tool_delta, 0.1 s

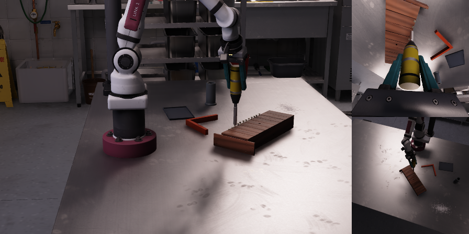R 192 434 1702, 16 93 33, -89 -1 45, 37. Camera 621, 0 30 95, 100 1 0

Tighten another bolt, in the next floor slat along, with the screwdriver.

R498500499500502500490
